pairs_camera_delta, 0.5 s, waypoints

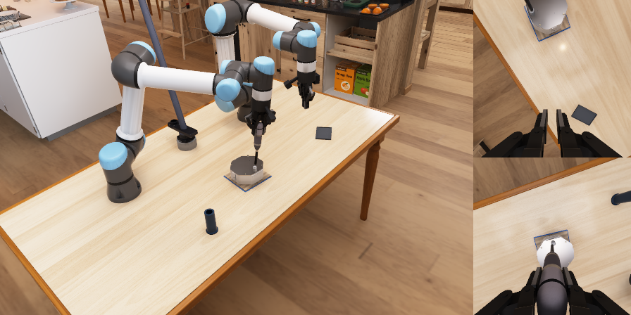R 89 -112 1579, -4 81 59, -89 24 -38, 31. L 294 -236 1668, 8 82 57, -28 -53 80, 13. Camera 1093, -8 -81 -58

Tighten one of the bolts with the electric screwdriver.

R: position x=+28 y=-11 z=+34 rotation rx=+0.3 ry=-0.3 rz=+0.4 grip=-10 | L: position x=+0 y=+0 z=+0 rotation rx=+0.0 ry=+0.1 rz=+0.0
